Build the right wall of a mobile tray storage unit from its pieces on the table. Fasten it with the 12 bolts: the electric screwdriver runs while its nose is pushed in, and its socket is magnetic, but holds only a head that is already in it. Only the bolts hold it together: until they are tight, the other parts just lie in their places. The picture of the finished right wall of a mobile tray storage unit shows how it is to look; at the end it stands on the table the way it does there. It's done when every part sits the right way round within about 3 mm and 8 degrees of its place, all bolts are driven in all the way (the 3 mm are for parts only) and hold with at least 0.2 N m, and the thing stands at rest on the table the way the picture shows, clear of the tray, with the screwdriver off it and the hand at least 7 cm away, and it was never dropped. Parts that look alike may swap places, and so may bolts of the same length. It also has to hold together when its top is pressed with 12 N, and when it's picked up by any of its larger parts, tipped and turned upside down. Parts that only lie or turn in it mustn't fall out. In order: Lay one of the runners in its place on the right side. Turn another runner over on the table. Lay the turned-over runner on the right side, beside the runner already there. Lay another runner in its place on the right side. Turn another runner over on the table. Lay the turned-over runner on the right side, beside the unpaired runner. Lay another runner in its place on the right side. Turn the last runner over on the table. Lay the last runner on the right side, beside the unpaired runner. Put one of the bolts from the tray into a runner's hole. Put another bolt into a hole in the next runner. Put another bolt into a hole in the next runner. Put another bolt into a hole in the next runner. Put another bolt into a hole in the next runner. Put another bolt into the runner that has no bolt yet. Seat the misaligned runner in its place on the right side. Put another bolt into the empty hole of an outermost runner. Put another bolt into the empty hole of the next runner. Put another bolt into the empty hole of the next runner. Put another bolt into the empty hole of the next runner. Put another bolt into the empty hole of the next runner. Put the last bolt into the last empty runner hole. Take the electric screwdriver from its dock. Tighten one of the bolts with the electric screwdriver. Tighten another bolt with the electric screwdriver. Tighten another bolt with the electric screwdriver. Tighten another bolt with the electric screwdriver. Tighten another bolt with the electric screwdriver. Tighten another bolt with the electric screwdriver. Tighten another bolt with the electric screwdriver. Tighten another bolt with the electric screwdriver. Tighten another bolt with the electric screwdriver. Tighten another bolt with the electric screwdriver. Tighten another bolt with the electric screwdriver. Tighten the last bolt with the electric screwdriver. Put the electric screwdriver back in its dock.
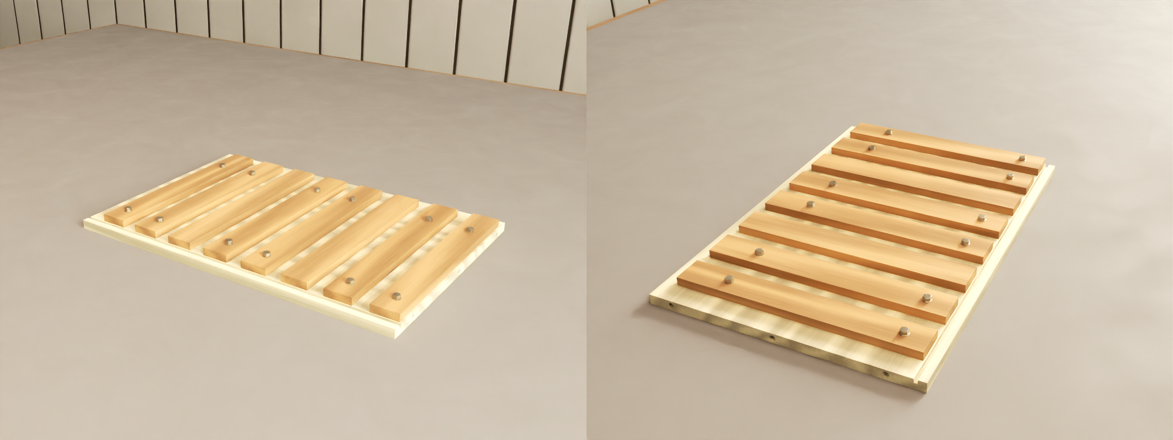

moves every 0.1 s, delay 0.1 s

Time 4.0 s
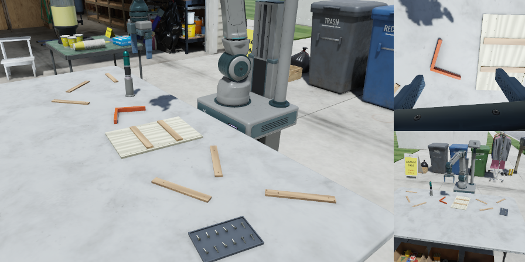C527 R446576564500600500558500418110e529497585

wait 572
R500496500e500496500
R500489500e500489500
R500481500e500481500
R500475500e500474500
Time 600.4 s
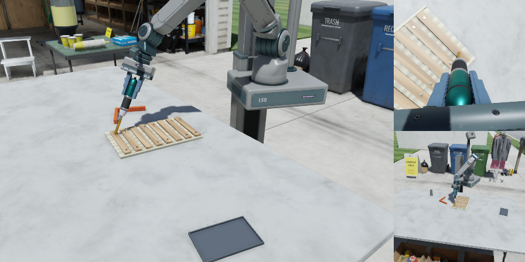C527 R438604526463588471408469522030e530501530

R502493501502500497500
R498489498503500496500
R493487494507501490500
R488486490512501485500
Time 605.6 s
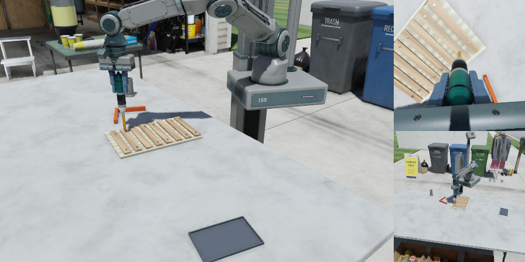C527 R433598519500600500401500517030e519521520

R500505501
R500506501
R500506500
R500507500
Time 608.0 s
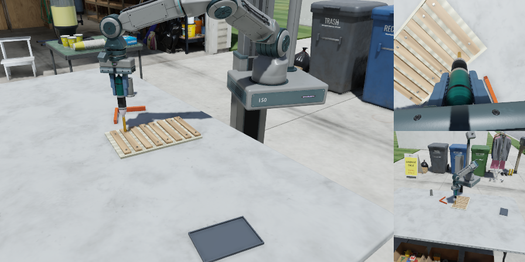C527 R433601519500600500401500517030e518522520

R500504499
hold
R501504500
R501504500500500500500
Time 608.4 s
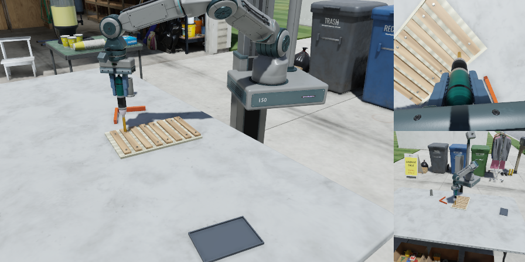C527 R433601519500600500401500517030e518522520

hold
hold
R500504500
hold
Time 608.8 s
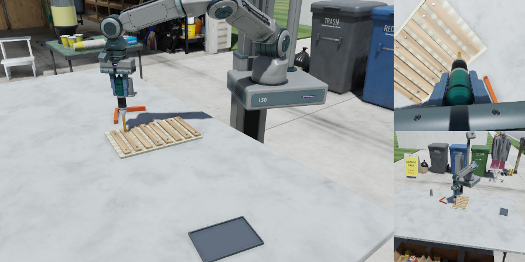C527 R433601519499600500401499517030e519522520

R500504500
hold
R500504500
R500505500
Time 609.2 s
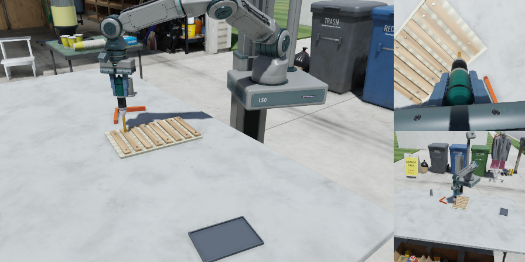C527 R433601519499600500401499517030e518522520

hold
hold
hold
hold
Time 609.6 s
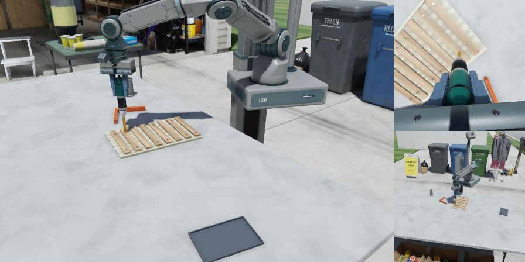C527 R433601519500600500401499517030e518522520

hold
hold
hold
hold
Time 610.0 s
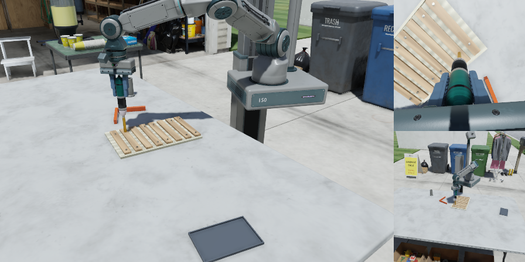C527 R433601519500600500401499517030e518522520

hold
hold
hold
hold
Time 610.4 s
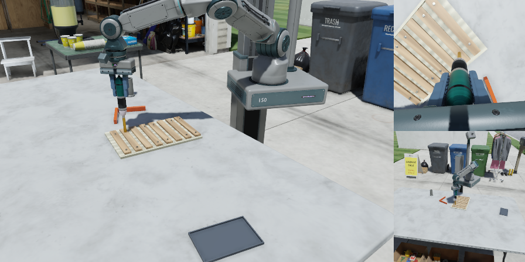C527 R433601519500600500401499516030e518522520

hold
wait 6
R501504501500500501500
R505503503498500504500
R510501507495501507500
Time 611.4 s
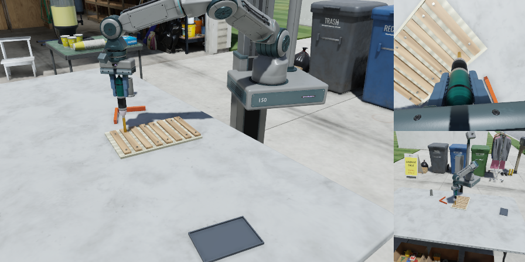C527 R433601519499600500401499517030e520520520

R513502509493501510500e524477498
R514504509493501511500
R515505509493500511500
R515506509493500511500
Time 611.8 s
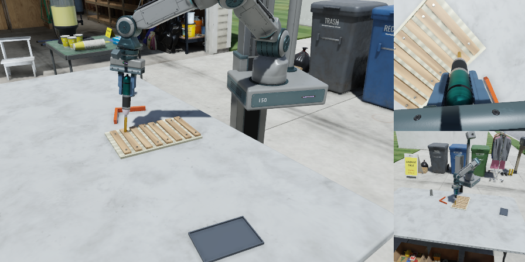C527 R439602523483598490403485518030e530509521

R515507509492500511500
R515507509493500511500
R513507507494499509500
R511506507496500506500
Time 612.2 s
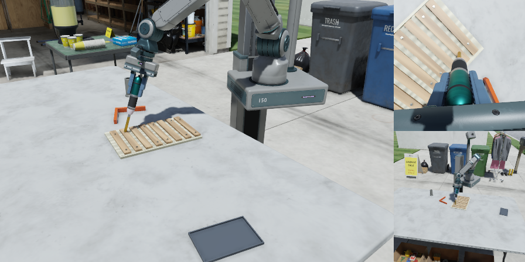C527 R445603527466592479407470520030e536498529

R507504505498500503500
R506502504499500501500
R504499503
R504495502
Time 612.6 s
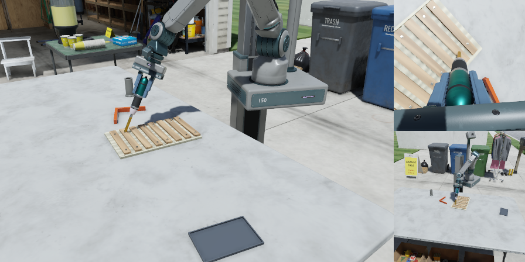C527 R447604529461589475409466522030e537495533

R502491501501500498500
R502488501503500495500
R499487500507501489500
R497487498511501483500
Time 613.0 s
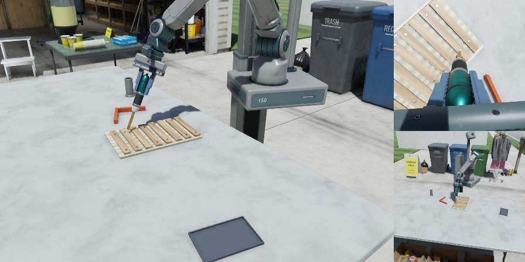C527 R449601529467592478407471520030e538496529

R496488497513500480500
R496490498513500480500
R497495499510500485500
R498500499507499490500
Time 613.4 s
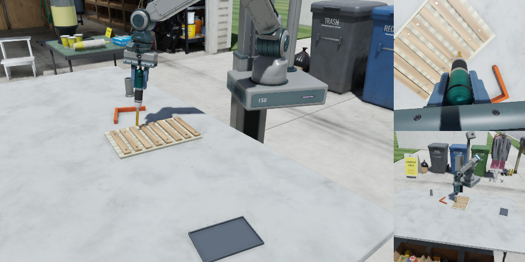C527 R447596528494600496402494518030e532507521

hold
hold
R500499500500500500500
hold
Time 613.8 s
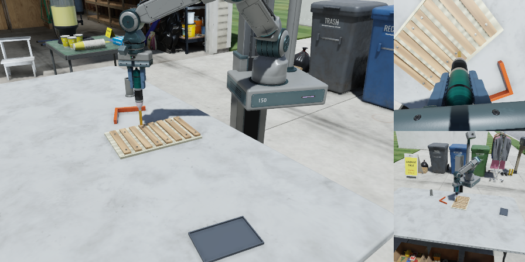C527 R447597528499600500401499517030e530509521

R500499500
hold
hold
hold
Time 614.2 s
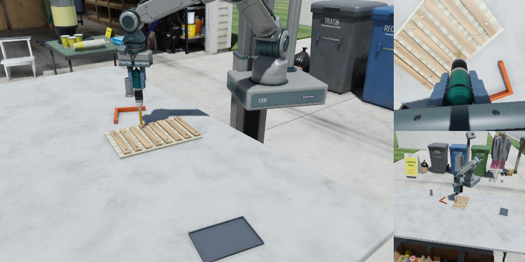C527 R447597528500600501401500517030e530509521

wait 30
R503500501
R505501501
R507501500
R506501500
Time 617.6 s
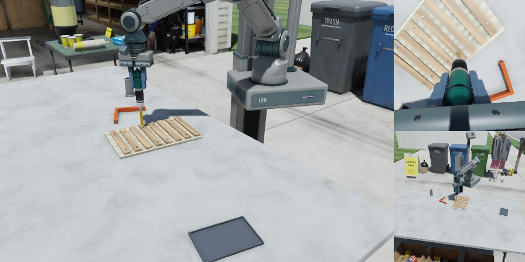C527 R448597528500600501401499517030e531509520

R504501500
R501502500
R500504500
R500505500
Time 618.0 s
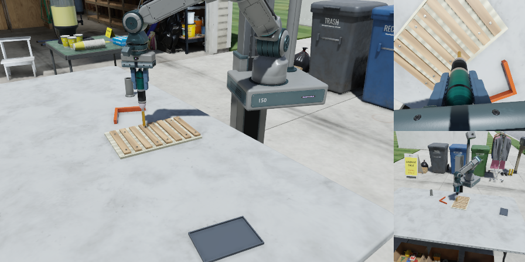C527 R449598528500600501401500517030e531509520

R501506500
R501508500
hold
R500505500
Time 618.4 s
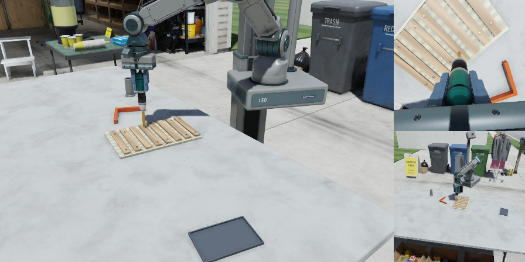C527 R449600528500600501401500517030e531509520

hold
hold
hold
hold
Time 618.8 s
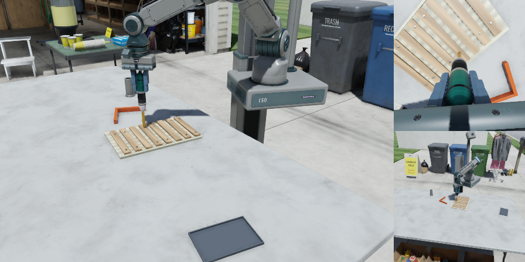C527 R449600528500600500401499517030e531509520

hold
hold
hold
R500504500
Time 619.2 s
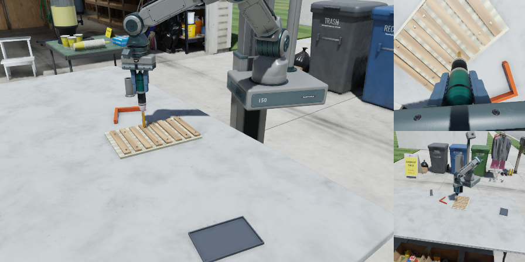C527 R449600528500600500401499517030e531509520

hold
R500504500
R500504500
hold
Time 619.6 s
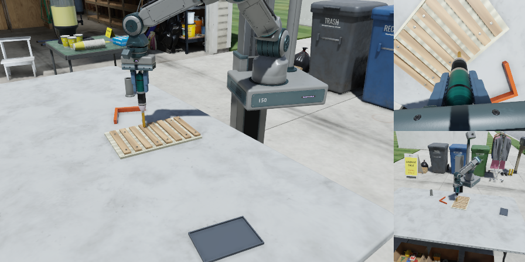C527 R449600528500600500401500517030e531510520

R500504500
hold
hold
hold
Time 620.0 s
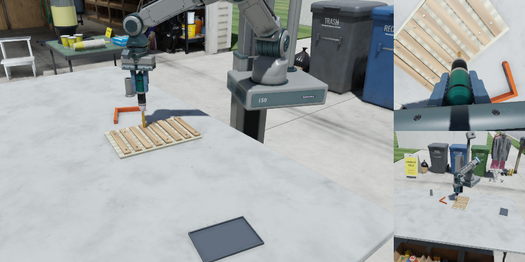C527 R449600528500600501401500517030e531510520

hold
hold
hold
R500504500
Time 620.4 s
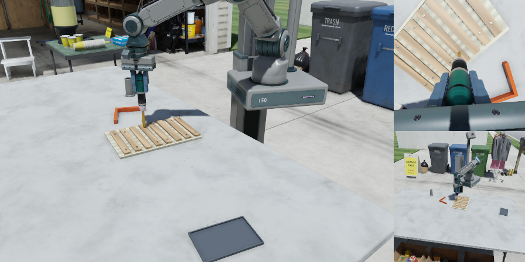C527 R449600528500600501401500517030e531510520

hold
hold
R501504500
hold
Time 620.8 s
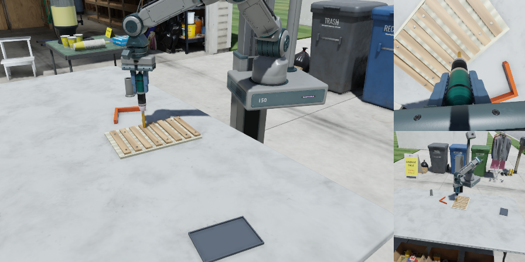C527 R449601528500600501401500517030e531510520

R500504500
hold
hold
hold
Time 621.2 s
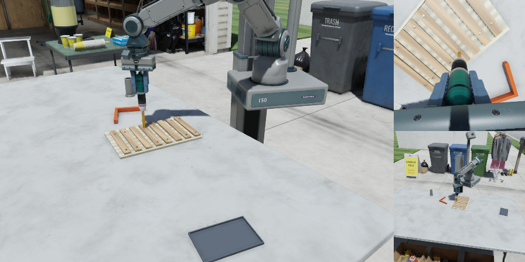C527 R449601528500600501401500517030e530510520

hold
R500504500
hold
hold
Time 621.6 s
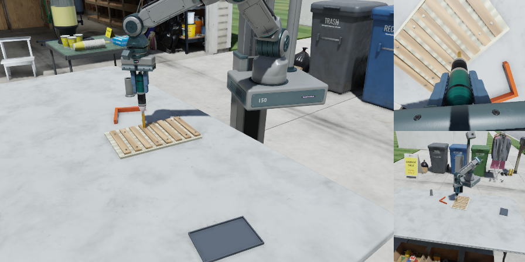C527 R449601528500600501401500517030e530510520

R500504500
hold
hold
hold
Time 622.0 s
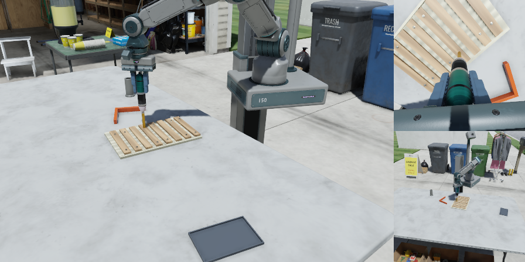C527 R449601528500600501401500517030e530510520

hold
hold
hold
hold
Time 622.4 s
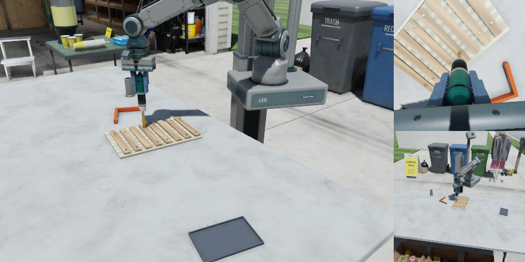C527 R449601528500600501401500517030e530510520

hold
hold
hold
hold
